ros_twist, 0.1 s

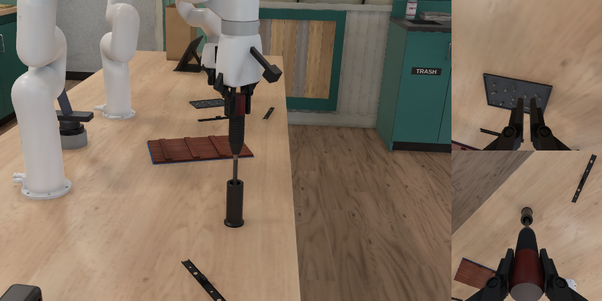R 566 -443 292, 0 0 -100, -64 -77 0, 34. L 392 599 91, -6 -19 -98, 81 57 -16, 8. Camera 629 -1479 593, -8 93 -37, 100 9 2

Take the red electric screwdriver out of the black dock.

right_twist: {linear: {x: -0.026, y: 0.069, z: 0.134}, angular: {x: 0.00, y: 0.00, z: 0.00}}
right_gripper: {position: 0.000}
left_twist: {linear: {x: 0.022, y: -0.009, z: -0.001}, angular: {x: 0.22, y: 0.40, z: 1.40}}
left_gripper: {position: 0.009}
